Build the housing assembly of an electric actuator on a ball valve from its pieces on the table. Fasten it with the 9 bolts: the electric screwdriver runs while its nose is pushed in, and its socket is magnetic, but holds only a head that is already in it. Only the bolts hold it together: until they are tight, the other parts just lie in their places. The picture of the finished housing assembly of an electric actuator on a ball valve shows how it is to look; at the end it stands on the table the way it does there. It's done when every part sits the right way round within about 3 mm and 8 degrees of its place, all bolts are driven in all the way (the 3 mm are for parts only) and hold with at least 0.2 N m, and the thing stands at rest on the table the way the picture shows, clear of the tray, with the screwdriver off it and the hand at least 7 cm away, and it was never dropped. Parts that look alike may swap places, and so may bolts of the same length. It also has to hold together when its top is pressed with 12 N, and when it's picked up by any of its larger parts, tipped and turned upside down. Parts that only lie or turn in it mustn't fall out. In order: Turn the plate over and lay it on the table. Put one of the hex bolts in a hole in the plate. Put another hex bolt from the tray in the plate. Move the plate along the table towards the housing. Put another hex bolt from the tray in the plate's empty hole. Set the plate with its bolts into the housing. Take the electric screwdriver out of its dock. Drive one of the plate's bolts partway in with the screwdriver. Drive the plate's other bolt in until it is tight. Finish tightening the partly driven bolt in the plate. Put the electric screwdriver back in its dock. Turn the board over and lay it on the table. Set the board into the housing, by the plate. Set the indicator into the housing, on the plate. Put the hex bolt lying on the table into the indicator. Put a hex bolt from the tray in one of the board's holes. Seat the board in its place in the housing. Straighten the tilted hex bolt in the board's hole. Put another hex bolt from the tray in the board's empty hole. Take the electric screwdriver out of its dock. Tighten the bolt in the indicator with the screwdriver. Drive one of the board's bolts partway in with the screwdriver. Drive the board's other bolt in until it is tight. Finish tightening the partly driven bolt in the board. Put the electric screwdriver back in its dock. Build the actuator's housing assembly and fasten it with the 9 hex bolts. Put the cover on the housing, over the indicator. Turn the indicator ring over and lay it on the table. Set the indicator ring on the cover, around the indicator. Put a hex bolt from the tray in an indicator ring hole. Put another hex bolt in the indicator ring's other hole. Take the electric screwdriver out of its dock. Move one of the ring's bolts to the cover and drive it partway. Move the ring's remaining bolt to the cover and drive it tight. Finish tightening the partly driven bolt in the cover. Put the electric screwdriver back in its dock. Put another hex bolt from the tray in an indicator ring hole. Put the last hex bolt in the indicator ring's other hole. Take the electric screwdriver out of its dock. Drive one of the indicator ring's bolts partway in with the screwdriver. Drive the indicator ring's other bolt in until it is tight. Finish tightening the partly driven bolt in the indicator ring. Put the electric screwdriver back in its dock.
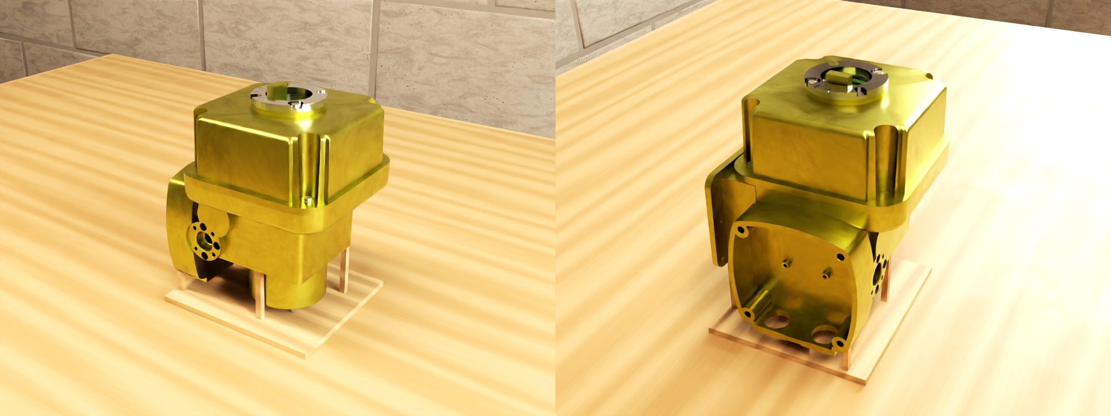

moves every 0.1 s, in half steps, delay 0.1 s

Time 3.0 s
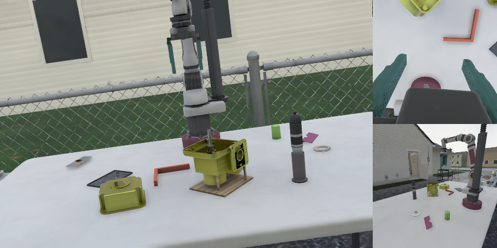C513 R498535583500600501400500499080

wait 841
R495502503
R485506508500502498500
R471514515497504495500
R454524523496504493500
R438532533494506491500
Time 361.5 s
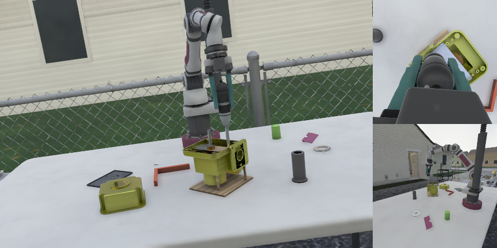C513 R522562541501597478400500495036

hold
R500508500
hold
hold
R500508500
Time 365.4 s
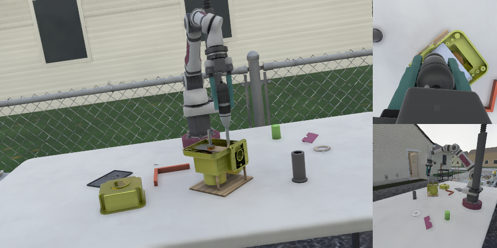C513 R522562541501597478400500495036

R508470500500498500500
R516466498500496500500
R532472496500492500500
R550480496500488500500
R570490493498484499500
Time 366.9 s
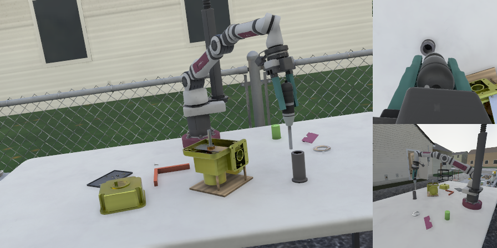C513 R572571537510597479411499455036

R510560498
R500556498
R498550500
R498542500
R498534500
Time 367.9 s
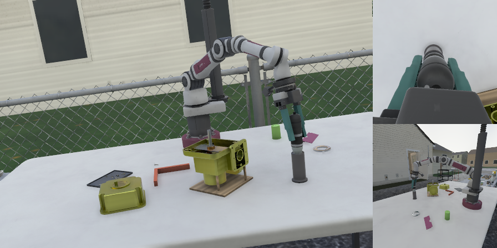C513 R574593537511597479411500454036

R500502498
hold
hold
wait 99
R500504498498500500519
hold
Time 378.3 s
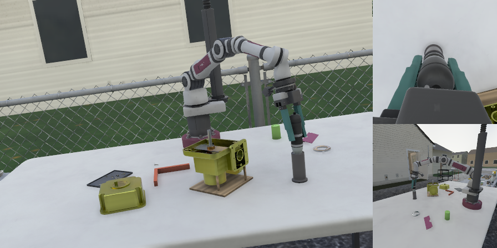C513 R574593537511597479411500453036

hold
hold
hold
hold
hold
R500500502
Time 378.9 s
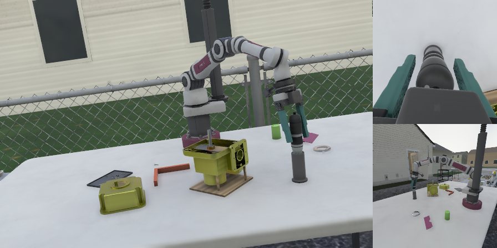C513 R574593537511597479411500453055

R499498504
R498494509
R495486514
R491474521
R488462528500498502500
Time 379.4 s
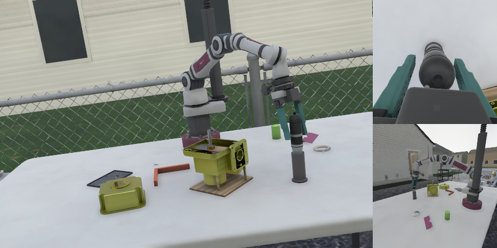C513 R573591539511597478412500453055

R488452534500496502500
R492454543500492502500
R503468555503482503500
R515484564504470507500
R528504575502460510500
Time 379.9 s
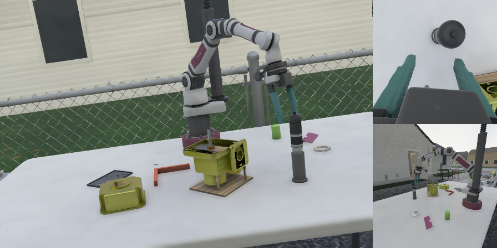C513 R572580553511597480419497441055

R537520586502452510492
R538528592504446509500
R539534594504444509500
R541538593502444510500
R545538592502444510500
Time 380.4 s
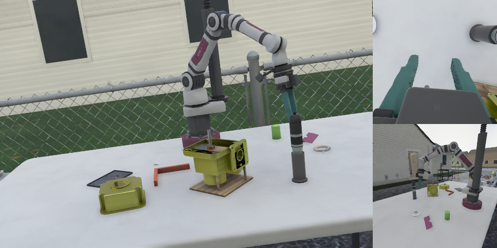C513 R583588578510599486457492410047

R547540592504444509500
R544540590504446507500
R545540592504444507500
R546540590504444507500
R546540588502444508500
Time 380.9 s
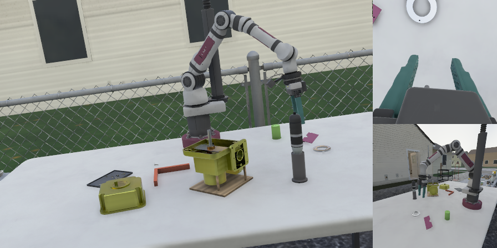C513 R593598600508599492504492400047

R545540586501444506500
R544542588503444505500
R544542588503446505500
R544544588503446505500
R541546587503446505500
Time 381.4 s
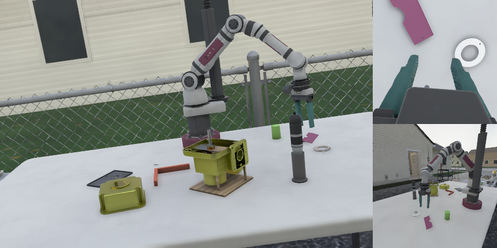C513 R605609624504600497553495416047

R540542581503450505500
R536536572503456503500
R528530557503464503500
R522524540502474501500
R514516525502484500500
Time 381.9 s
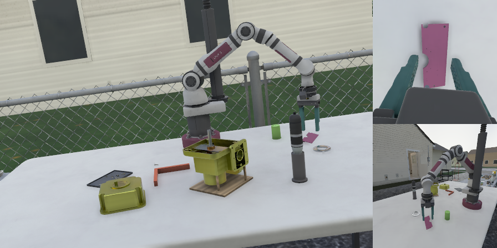C513 R614620644499600499584500445047

R507510513502492500500
R503504505
hold
hold
hold
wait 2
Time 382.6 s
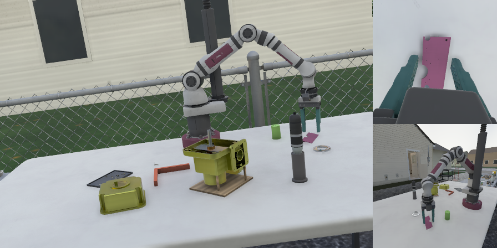C513 R615621645499600500586501448047

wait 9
R500502500
R500510502
R501518504500498500500
R503518503
R502516501
R500514502
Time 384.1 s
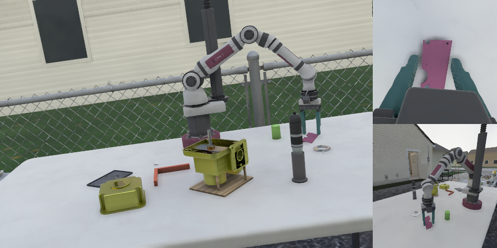C513 R615624646499600500586501449047

R500512500
R500510500
R500506500
hold
hold
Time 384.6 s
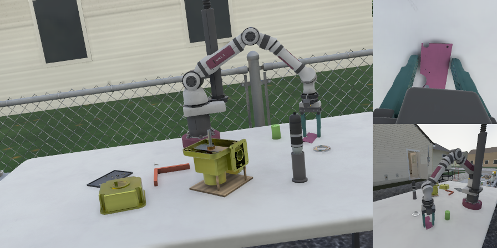C513 R615627646499600500586500449047

hold
hold
R500504500500500500497
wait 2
R500504500500500502497
hold
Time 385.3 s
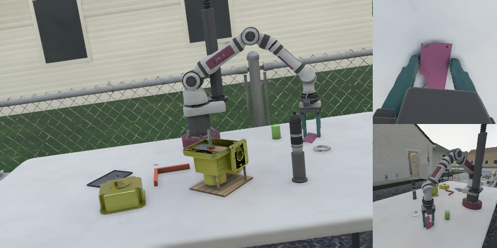C513 R616627646500600500586500449042

R498504500500500502497
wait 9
R498502500
R500500500
R502498500500502500500
R503496497500508500500
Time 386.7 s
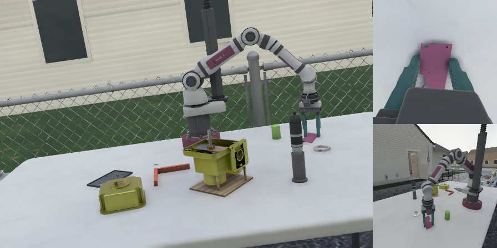C513 R616627646499600500586500449041

R503496497500514500500
R503498495500522500500
R504498493500528500500
R504498493500532500500
R505500495500534500500
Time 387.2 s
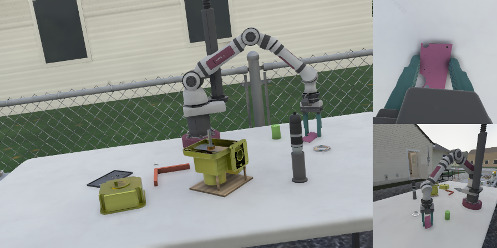C513 R617626644499600500574500433041

R505500495498534500500
R504500493498534500500
R504500491500536500500
R504500491500536500500
R502500493500532498500
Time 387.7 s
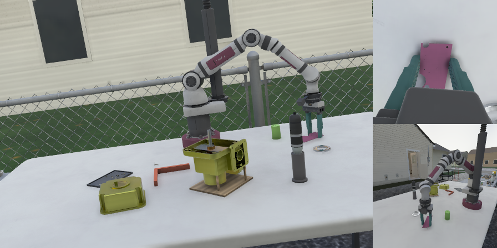C513 R618626643499600499551500414041

R502500491500530498500
R502500491500526500500
R501502496500518502500
R500504498500510500500
R498504499500504500500
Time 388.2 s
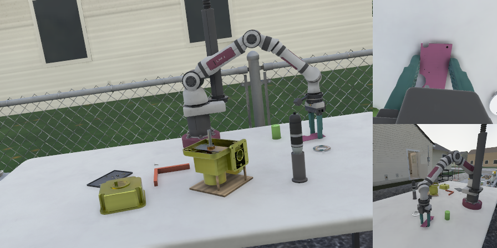C513 R619626641499600499526499403041

hold
hold
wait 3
R500500500500500500510
hold
hold
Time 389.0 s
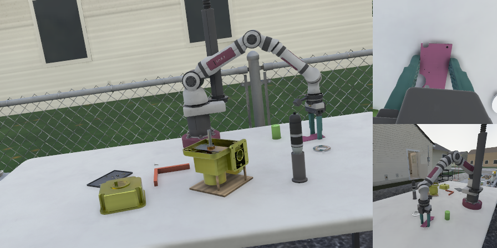C513 R618626641499600499525499403051

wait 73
R500498500
R500494502
R500488502500498500500
R498482500498494500500
R496478499496486499500
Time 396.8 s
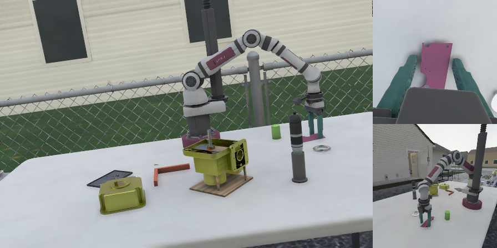C513 R618625641499600499526499403051

R494476499494474499500
R492480502490460500500
R488488503486450501500
R486494501484446504460
R486496501484442504460
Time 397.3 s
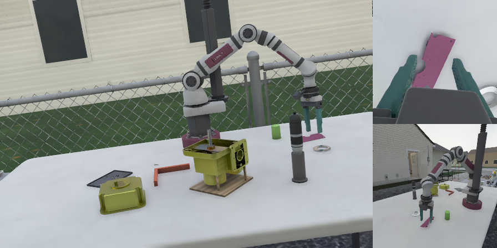C513 R616620641501600491553492416051

R486496501483442506460
R486496501481442509500
R486498501481442509473
R486500501482444510500
R486500501482444512500
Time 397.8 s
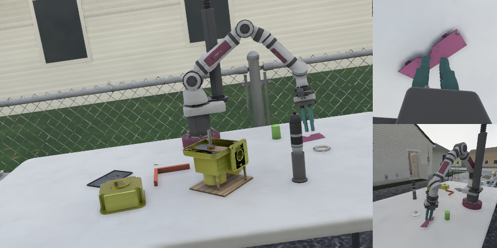C513 R612619641504597476590486459007

R486500501481444515500
R486498503481444515500
R486498503481446517500
R486500501480446519500
R486500501478446520500
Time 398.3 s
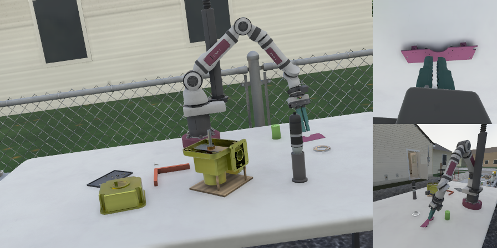C513 R608619641508592463599497514006

R484500502478448522500
R484500502479450524500
R484500502479450526500
R485498499479450526500
R485500499478450528500
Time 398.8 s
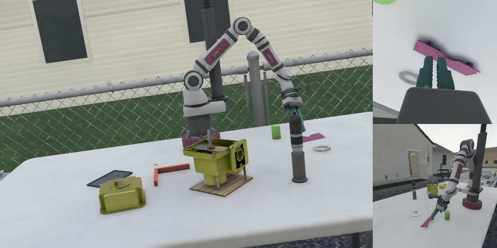C513 R604618641512585448575527561006

R486500501476452528500
R486500501476454530500
R484500502477454532500
R486502503477454532500
R486502503475456535500
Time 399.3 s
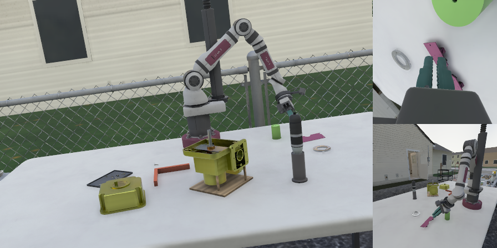C513 R600618641515577438534555576006

R486502503477462532500
R488504501480468529500
R490506500485474524500
R494506501489482515500
R498504500494490508500
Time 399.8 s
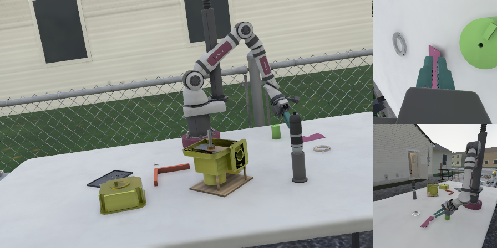C513 R597619642518568429487574566006

R498502500
hold
hold
hold
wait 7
R500506498
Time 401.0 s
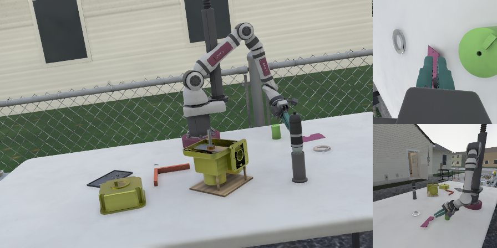C513 R596619642519567428484574565006

R499516494
R500518492500502500500
R502514491
R502510491
R501506494
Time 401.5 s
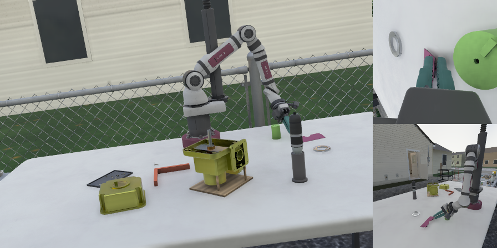C513 R597623640518567428485574565006

R501504494
R502502493
R502502493
R502502493
hold
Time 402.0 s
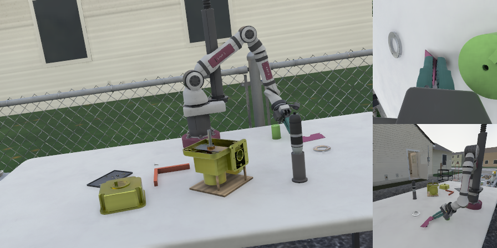C513 R597624639518567428484574565006

hold
R500504498
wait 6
R499504496500500500497
hold
hold
hold
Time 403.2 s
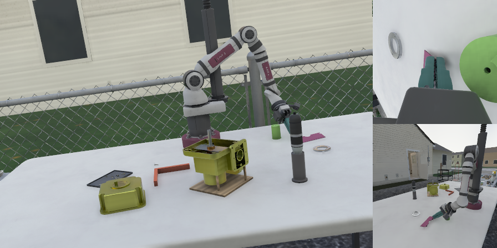C513 R597624638518567428485575565002

hold
hold
R500502500500500502508
hold
hold
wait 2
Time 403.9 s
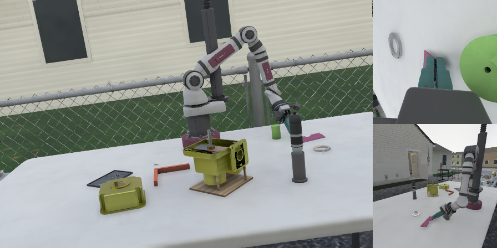C513 R597624638518567427484575565003

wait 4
R500500500
R500492500
R500482500
R502478500
R502480500
R500482500
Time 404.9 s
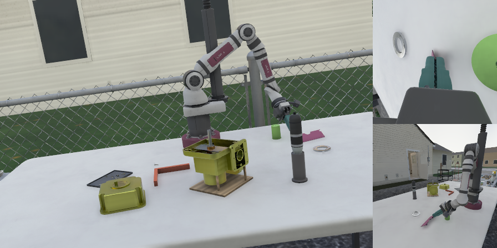C513 R597620638518567428484574565001

R500484500500500500490
R500486500
R500490500
hold
hold
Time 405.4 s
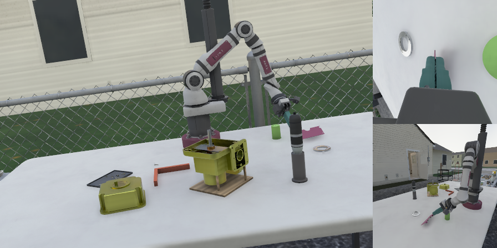C513 R597617638518567428484574565000

hold
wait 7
R500498500500506492500
R500498500504516483500
R500496500507528470500
R500496498508538457500
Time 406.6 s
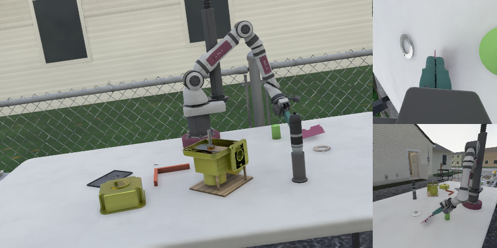C513 R597616638518567428502573568000

R500496498510548448500
R500496500513554441500
R500496500511556436500
R500496500511556436500
R498498500513556435500
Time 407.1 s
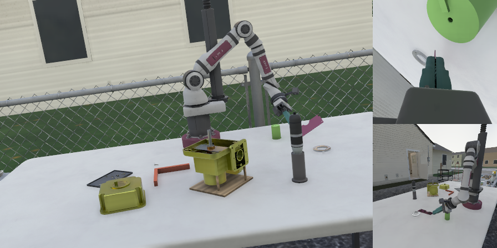C513 R597615638519564426570545556000

R498498500513556435500
R500500500513556435500
R502500500513556435500
R500500500513554435500
R500502500513554435500
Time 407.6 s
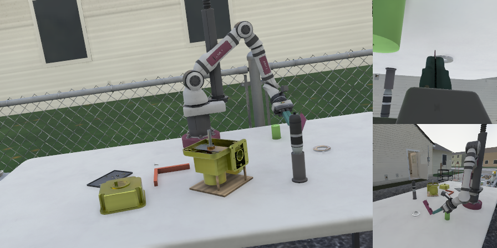C513 R597615638519562424598484511000

R500504500513556433500
R500504500513554433500
R500504500515554433500
R500504500515554433500
R500506500514550437500
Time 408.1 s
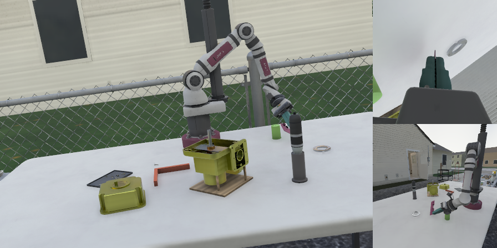C513 R597616638519561423567435465000

R500506500513544443500
R500504500509536453500
R500504500508528465500
R500506500505518478500
R500508500
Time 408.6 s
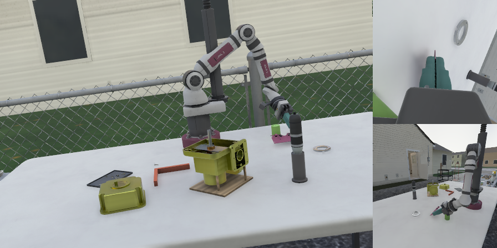C513 R598618638519560422517420443000

R500510500
R500510500
R500510500
R500508502
hold
